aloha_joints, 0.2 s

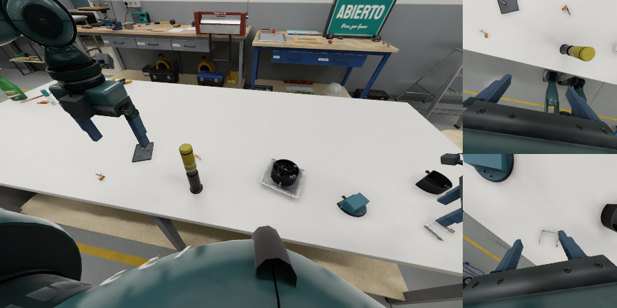R joints 78 79 -88 83 -91 80 -54, 423 -525 96, 0 1 -100, 85 -53 -1, 72. L joints -16 117 30 122 118 -86 42, 344 314 291, 0 0 -100, 0 -100 0, 110. Torso joints 358. Base. Camera 109 15 528, 69 13 -71, 18 -98 0
[-0.284, 2.043, 0.522, 2.130, 2.059, -1.494, 0.731, 1.00, 1.361, 1.377, -1.538, 1.454, -1.585, 1.398, -0.939, 0.65, 0.358, 0.000, 0.000, 0.000]

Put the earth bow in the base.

[-0.284, 2.043, 0.522, 2.130, 2.058, -1.494, 0.731, 1.00, 1.302, 1.373, -1.551, 1.336, -1.568, 1.324, -0.818, 0.65, 0.358, 0.000, 0.000, 0.000]
